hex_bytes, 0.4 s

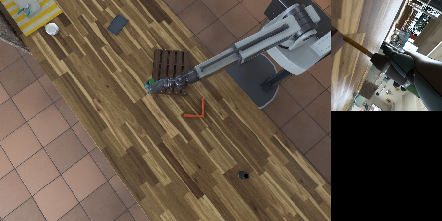R -142 1267 454, -72 26 64, -63 11 -77, 0, tips 65 97 78, 21 43 87, 5 34 82, -11 34 77, -28 41 73. Base. Camera 1434, -2 98 21, 100 2 0

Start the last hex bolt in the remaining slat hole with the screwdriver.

7C77FE7F1800800800FFF800800800800800800800800800800800800800800800800800800
